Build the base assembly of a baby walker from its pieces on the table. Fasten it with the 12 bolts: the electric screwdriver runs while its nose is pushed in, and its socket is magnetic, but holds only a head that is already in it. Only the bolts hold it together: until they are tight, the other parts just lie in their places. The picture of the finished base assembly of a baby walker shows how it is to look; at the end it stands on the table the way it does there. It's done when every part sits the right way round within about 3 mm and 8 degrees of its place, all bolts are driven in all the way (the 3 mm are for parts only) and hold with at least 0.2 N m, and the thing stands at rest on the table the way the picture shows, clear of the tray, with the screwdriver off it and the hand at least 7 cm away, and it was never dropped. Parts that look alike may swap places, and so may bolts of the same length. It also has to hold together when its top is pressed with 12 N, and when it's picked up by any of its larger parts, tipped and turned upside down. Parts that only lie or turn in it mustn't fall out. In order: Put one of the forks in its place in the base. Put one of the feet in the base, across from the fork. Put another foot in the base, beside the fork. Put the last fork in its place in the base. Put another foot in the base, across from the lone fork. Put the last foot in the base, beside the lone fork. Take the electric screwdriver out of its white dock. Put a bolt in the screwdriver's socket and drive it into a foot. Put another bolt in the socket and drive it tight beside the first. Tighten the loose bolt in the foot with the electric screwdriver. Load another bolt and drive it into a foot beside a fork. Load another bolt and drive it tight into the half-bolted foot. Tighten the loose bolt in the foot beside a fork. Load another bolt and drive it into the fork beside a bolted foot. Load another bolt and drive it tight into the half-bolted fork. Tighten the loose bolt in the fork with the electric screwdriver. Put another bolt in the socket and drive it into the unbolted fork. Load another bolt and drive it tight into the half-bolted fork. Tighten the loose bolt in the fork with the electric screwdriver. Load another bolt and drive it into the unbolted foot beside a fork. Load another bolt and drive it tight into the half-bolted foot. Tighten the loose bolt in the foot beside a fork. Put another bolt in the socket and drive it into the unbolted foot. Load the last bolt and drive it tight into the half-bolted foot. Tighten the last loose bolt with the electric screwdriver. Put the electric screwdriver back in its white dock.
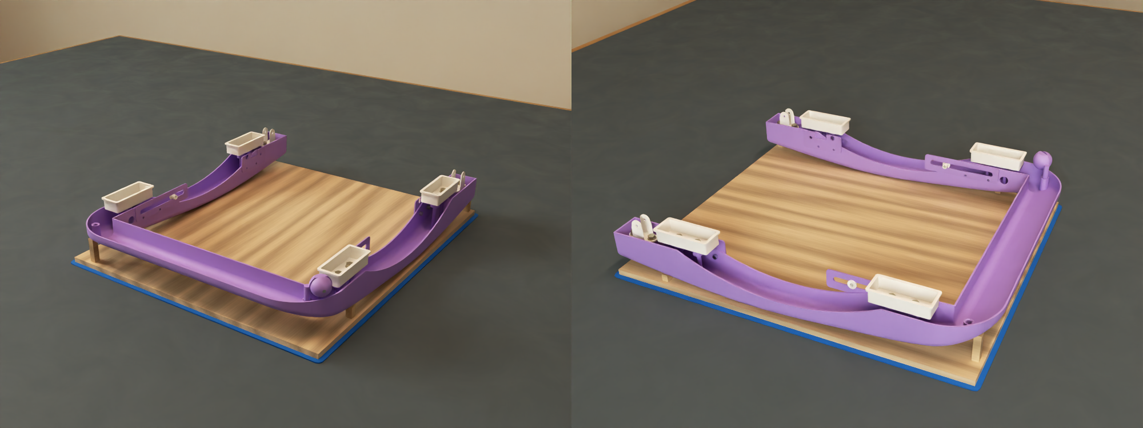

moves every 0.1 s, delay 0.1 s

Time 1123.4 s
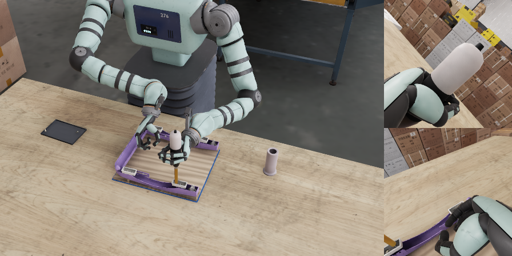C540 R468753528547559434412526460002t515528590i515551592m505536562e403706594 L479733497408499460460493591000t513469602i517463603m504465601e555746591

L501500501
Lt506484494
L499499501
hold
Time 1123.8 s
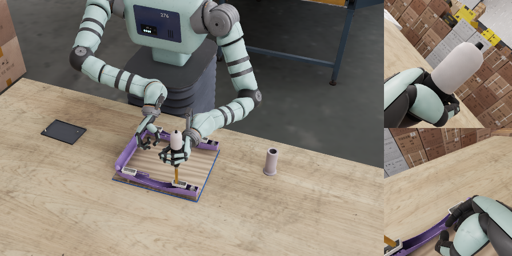C540 R468753528547559434412526460002t515528590i515551592m505536562e403706594 L479733497408500460460493591000t514469602i517463603m504465601e555746591

hold
L500499503
hold
L500498503
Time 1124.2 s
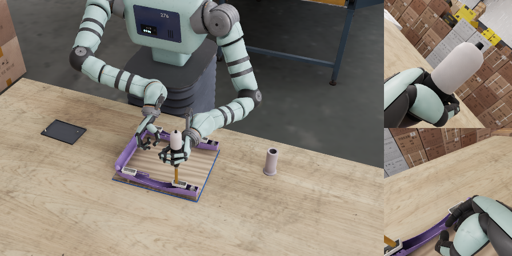C540 R468753528547559434412526460002t515528590i515551592m505536562e403706594 L479733497408500460460493591000t514469602i517463603m504465601e555746591

hold
L499499502
hold
L500499502
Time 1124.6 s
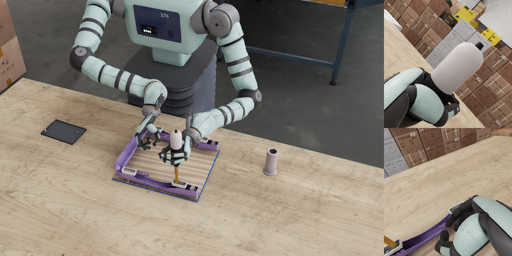C540 R468753528547559434412526460002t515528590i515551592m505536562e403706594 L479733497408500460460493591000t514469602i517463603m504465601e555746592

hold
hold
L499499501
hold
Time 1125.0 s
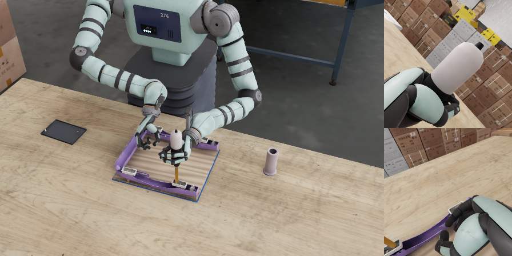C540 R468753528547559434412526460002t515528590i515551592m505536562e403706594 L479733497408500460460493591000t514469602i517463603m504465601e555746592

hold
hold
hold
hold
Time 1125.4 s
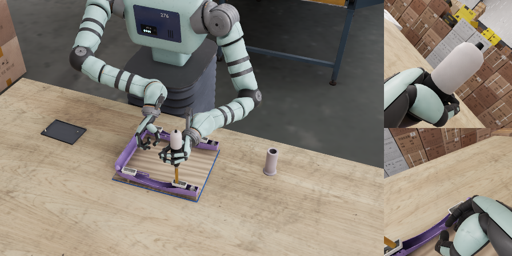C540 R468753528547559434412526460002t515528590i515551592m505536562e403706594 L479733497408500460460493591000t514469602i517463603m504465601e555746592

Lt505484495
hold
hold
Lt506483494
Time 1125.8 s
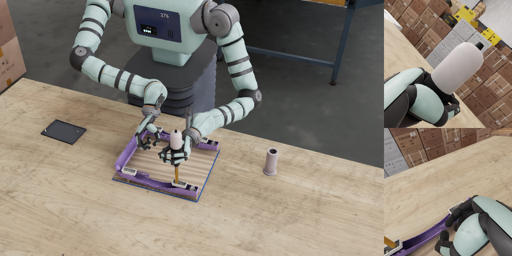C540 R468753528547559434412526460002t515528590i515551592m505536562e403706594 L479733497408500460460493591000t513470602i517463603m504465601e555746592

Li497522485
hold
hold
hold
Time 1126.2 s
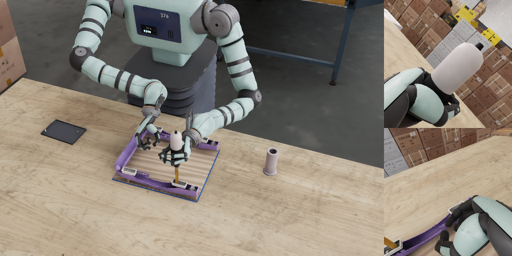C540 R468754528547559434412526460002t515528590i515551592m505536562e403706594 L479734497408500460460493591000t513469602i517463603m504465601e555746592

hold
hold
hold
hold
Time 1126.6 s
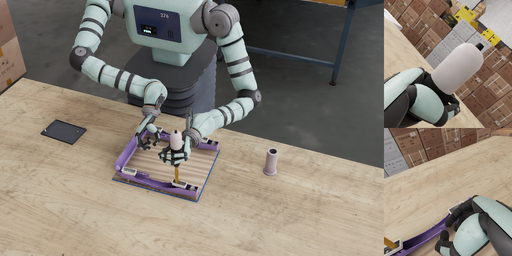C540 R468753528547559434412526460002t515528590i515551592m505536562e403706594 L479734497408499460460493591000t513469602i517463603m504465601e555746592

Lt505483494
hold
hold
hold
Lt506483494
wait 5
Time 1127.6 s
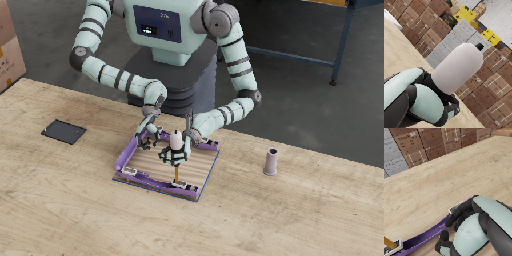C540 R468753528547559434412526460002t515528590i515551592m505536562e403706594 L479734497408499460460493591000t513469602i517463603m504465601e555746592

hold
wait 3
L500496502
L500495502
L499495502
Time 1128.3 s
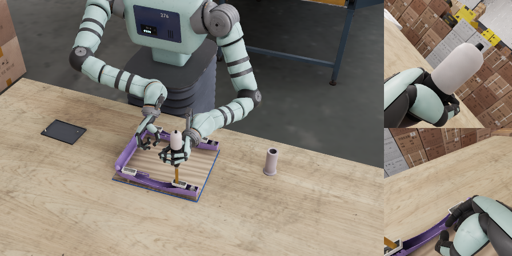C540 R468753528547559434412526460002t515528590i515551592m505536562e403706594 L479733497408499460460493591000t513469602i517463603m504465601e555746592

L499496501e502497496
hold
hold
hold
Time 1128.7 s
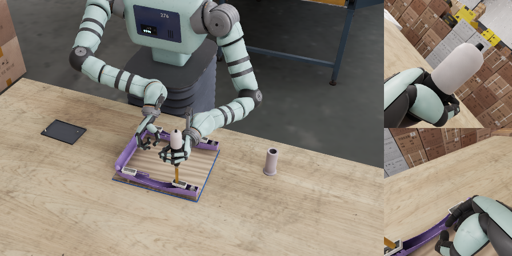C540 R468753528547559434412526460002t515528590i515551592m505536562e403706594 L479733497408499460460493591000t513469602i517463603m504465601e556746592

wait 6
Li497522486
hold
hold
hold
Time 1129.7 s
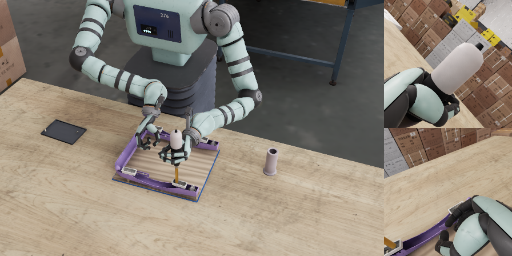C540 R468753528547559434412526460002t515528590i515551592m505536562e403706594 L479733497408499460460493591000t514469602i517462604m504465601e556746592

Li497524484
hold
hold
hold
Lt505484494
hold
hold
hold
hold
hold
Lt504484495
hold
hold
Lt505483494
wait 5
L501499501
L502500501
L501500501
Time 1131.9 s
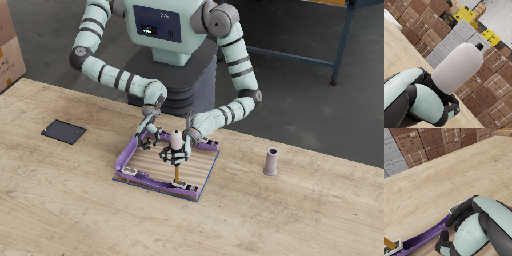C540 R468753528547559434412526460002t515528590i515551592m505536562e403706594 L480733497408499460460493592000t513469602i517463603m504465601e556746592

hold
L498498501
L498497502
L498497502
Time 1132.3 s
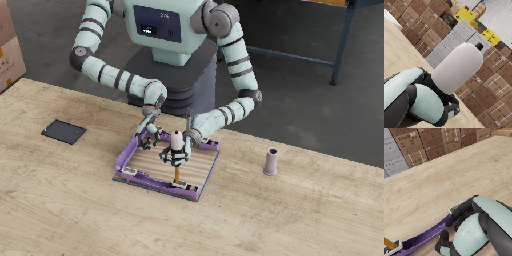C540 R468753528547559434412526460002t515528590i515551592m505536562e403706594 L480734497408499460460493591000t513469602i517463603m504465601e556746592

hold
hold
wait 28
Lt504483494
hold
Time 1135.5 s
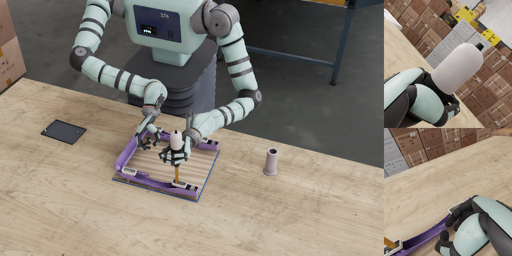C540 R468753528547559434412526460002t515528590i515551592m505536562e403706594 L479733497408499460460493591000t513469602i517463603m504465601e555746592

Li497522485
L500500500
L500501500
Lt505483494
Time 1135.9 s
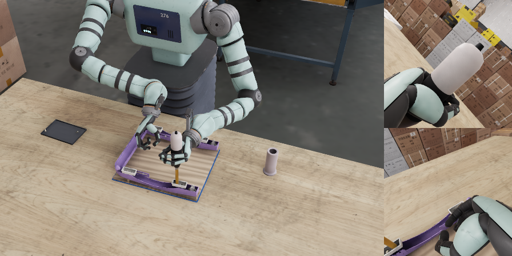C540 R468753528547559434412526460002t515528590i515551592m505536562e403706594 L480734497408499460460493592000t513469602i517463603m504465601e555746592

L499500501
hold
L499499501
L499498502
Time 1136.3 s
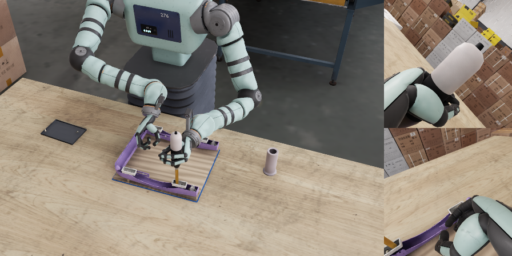C540 R468753528547559434412526460002t515528590i515551592m505536562e403706594 L479734497408500460460493591000t513469602i517463603m504465601e555746592

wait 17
Lt505483494
hold
hold
hold
hold
hold
hold
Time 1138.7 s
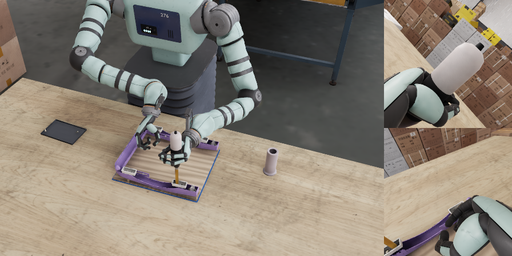C540 R468753528547559434412526460002t515528590i515551592m505536562e403706594 L479734497408500460460493591000t513469602i517463603m504465601e555746592

hold
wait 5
L500498501
L500497502
L500496502
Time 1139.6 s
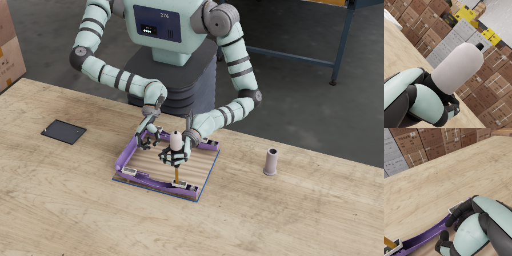C540 R468753528547559434412526460002t515528590i515551592m505536562e403706594 L479734497408500460460493591000t513469602i517463603m504465601e555746592

hold
hold
L499496502
hold
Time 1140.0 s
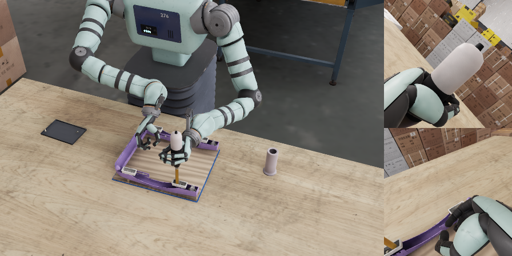C540 R468753528547559434412526460002t515528590i515551592m505536562e403706594 L479734497408499460460493591000t513469602i517463603m504465601e555746592

hold
hold
hold
hold
hold
hold
hold
hold
Lt506483494
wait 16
L499499502
L499501502i497521486
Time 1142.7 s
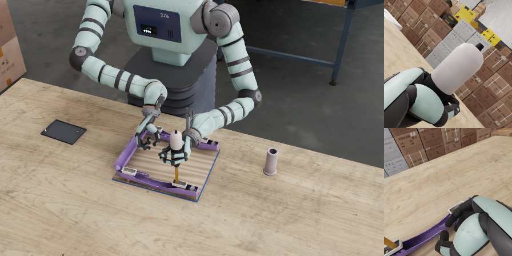C540 R468753528547559434412526460002t515528590i515551592m505536562e403706594 L479733497408499460460493591000t513469602i517463603m504465601e555746592

L500502502
hold
hold
hold
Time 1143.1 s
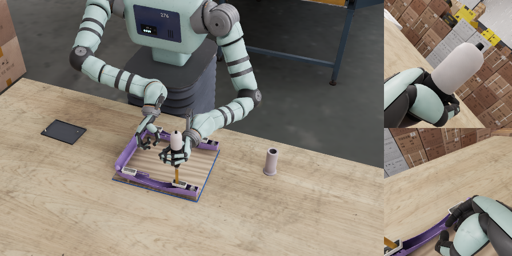C540 R468753528547559434412526460002t515528590i515551592m505536562e403706594 L479734498408500460460493592000t513469602i517463603m504465601e555746593

L500499500
hold
hold
hold
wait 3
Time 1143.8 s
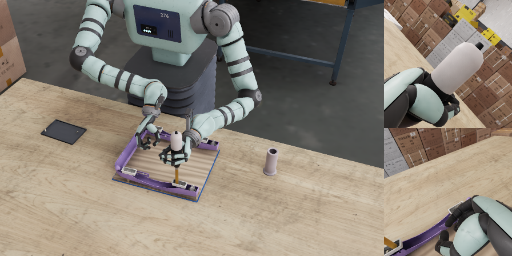C540 R468753528547559434412526460002t515528590i515551592m505536562e403706594 L479734497408500460460493591000t513469602i517463603m504465601e555746592

hold
hold
hold
hold
hold
hold
Lt505482494
hold
hold
hold
hold
hold
hold
hold
hold
hold
hold
hold
hold
hold
hold
hold
hold
hold
hold
hold
hold
hold
hold
hold
hold
hold
Lt504482493
hold
hold
hold
Lt505483494
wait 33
R498499502
R497498503501501500500
R494498505502504500500
R490498509503506500500 L499500501
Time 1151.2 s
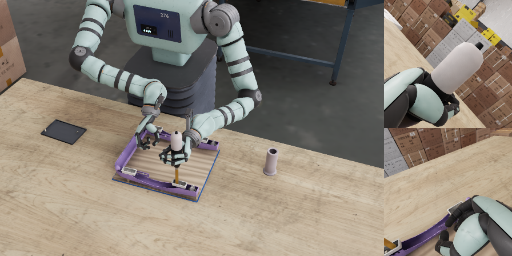C540 R467753529546560434411526462002t515528590i515551592m505536562e403706594 L479734497408500460460493591000t513469602i517463603m504465601e555746592

R487498512505507500500 L499502502500500501500
R483498514506509500500 L499502502
R481497515506510500500 L500502501499500501500
R481496514506510500500 L500503501
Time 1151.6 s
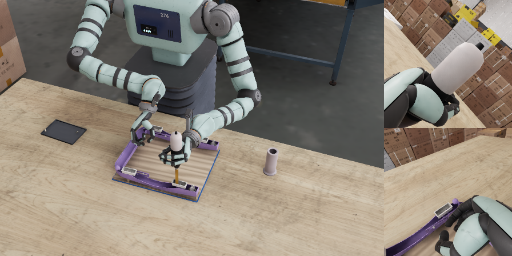C540 R462753533540564434408529473002t515528590i515551592m505536562e400707595 L479735497408500460460492591000t513469602i517463603m504465601e555746593

R481497514507510500500 Lt505483493
R481498514507511501500 L500502501
R480500514507511501500
R480501514507511500500e493505504
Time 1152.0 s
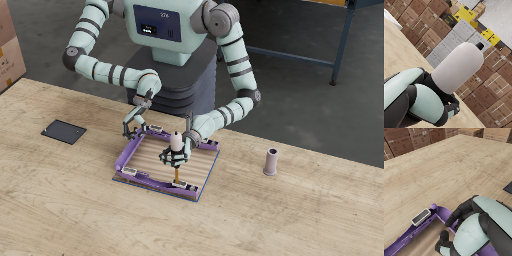C540 R453753539529570435405530490002t515528590i515551592m505536562e396708597 L479735498408499460460493592000t513468602i517463603m504465601e555747593

R481502514507511500500
R481504514507511501500
R481504515507510501500
R480504514507510500500
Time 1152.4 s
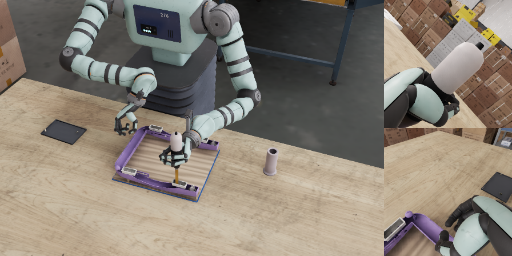C540 R444754546519577439405530508002t515528590i515551592m505536562e393709598 L479735498408500460460493592000t513468602i517463603m504465601e555747593

R479504514507511500500 Lt505484494
R480504514507511500500
R480505514507511500500
R480505514507511501500
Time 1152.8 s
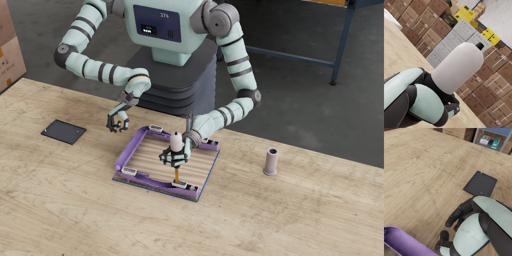C540 R435757552510583445408529526002t515528590i515551592m505536562e388706599 L479736498408500460460493592000t513468602i517463603m504465601e555747593

R480504515507510501500e491495503 L501502501
R479504515507510500500
R480504514507511500500
R480505513507511500500
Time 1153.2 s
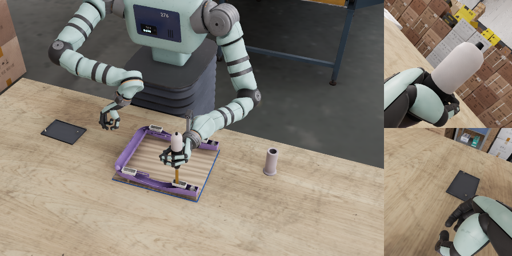C540 R426760559502588452413525543002t515528590i515551592m505536562e383703600 L480736498408500460460493592000t514468602i517463603m504465601e555747593

R480505513507510500500 L500502500
R481505513507510500500
R481505513507511500500
R480507514507511501500
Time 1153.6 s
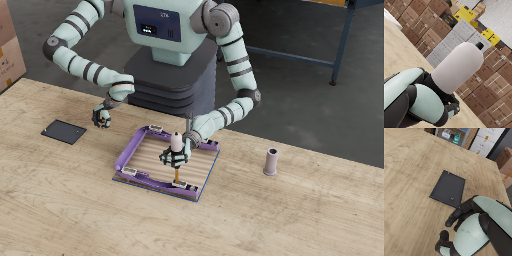C540 R417762565495592462421520559002t515528590i515551592m505536562e378701602 L480736497408500460460493592000t514468602i517463603m504465601e555747593

R480509514507510501500
R480511514507510500500
R480511514507510500500
R480511514507510500500 L500502501
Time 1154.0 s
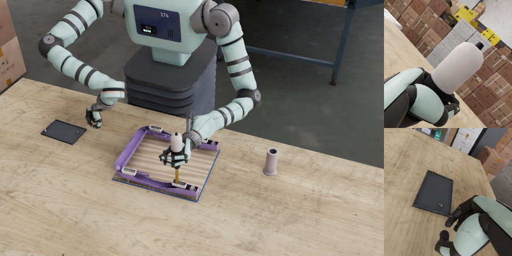C540 R408767571489596473432513572002t515528590i515551592m505536562e374700605 L480736497408500460460493592000t514468602i517463603m504465601e555747593

R481511514507510500500e491508509
R481512514507510500500
R483511511506509500500 L501502500
R486509508504507500500
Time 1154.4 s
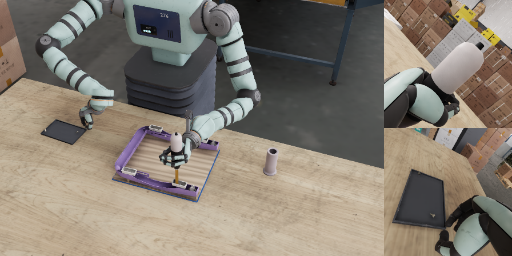C540 R399773578486598485444504583002t515528590i515551592m505536562e370703609 L479736498408500460460493592000t514468602i517463603m504465601e555747593

R489507505502504500500
R493505503501502500500
R496502501501501501500 L500500502
L500499502t504483494
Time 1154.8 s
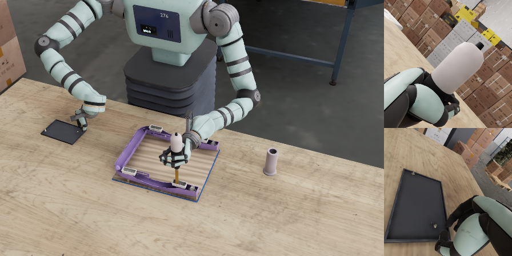C540 R394777580486599491450501587002t515528590i515551592m505536562e368705612 L479736497408500460460493591000t514469602i517463603m504465601e555747593

R501499500500500500500 L501498501500500501500
R501499501 L501498501
L500498501
L500498501500500500500
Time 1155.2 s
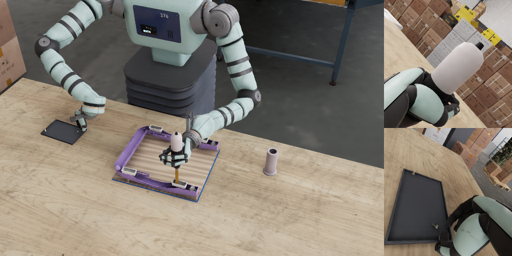C540 R394777580485598491451500587002t515528590i515551592m505536562e368705611 L480735497408500460460493591000t513469602i517463603m504465601e555747593

hold
Lt505483494
hold
hold
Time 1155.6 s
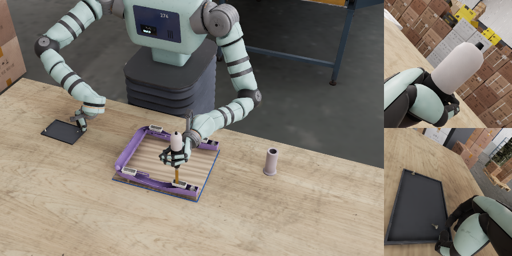C540 R394777580485598491451500587002t515528590i515551592m505536562e368705611 L479735497408500460460493591000t513469602i517463603m504465601e555747593

hold
hold
hold
hold
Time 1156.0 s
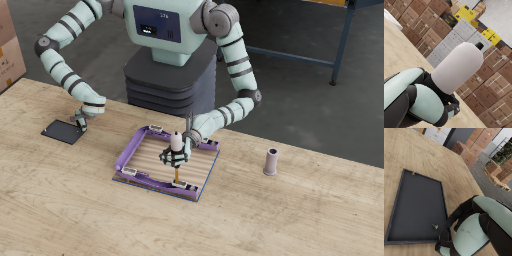C540 R394777580485598491451500587002t515528590i515551592m505536562e368705611 L480735497408500460460493591000t513469602i517463603m504465601e555747593

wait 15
Li497522486
hold
hold
hold
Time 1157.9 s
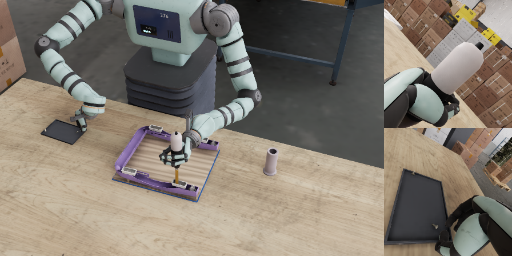C540 R394777580485598491451500587002t515528590i515551592m505536562e368705611 L480735497408500460460493591000t514468601i517462604m504465601e555747593

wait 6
Lt504484494
hold
Li497523485
hold
R498499500 L500498501
R495500499 L501497501
R493501499500501500500 L501495502
R492501500 L502492502
R493502500 L503490501
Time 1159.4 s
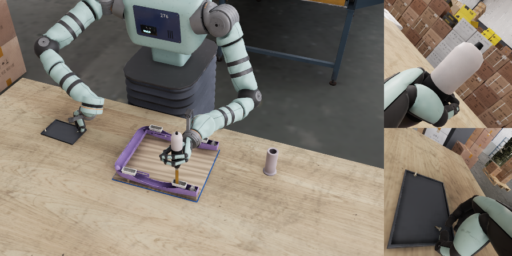C540 R391778579485599492451500587002t515528590i515551592m505536562e367706612 L480735497408500460460493591000t513468601i517462604m504465601e556746593

R495503501 L504491500
R498503501 L507494499e507493495
R499503501 L508497499
R500503501 L507500499t505485495
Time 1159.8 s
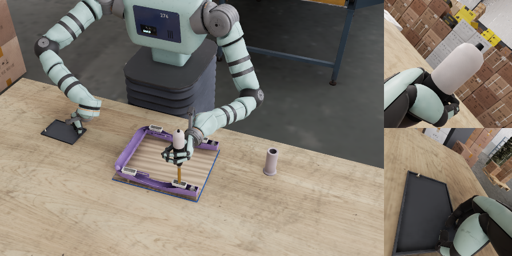C540 R390779579485599492452500587002t515528590i515551592m505536562e367707613 L482732497408499460460493591000t513468601i517462604m504465601e558745592

R500502501 L505501499
R500502501 L501501501
R500502501
R500501501
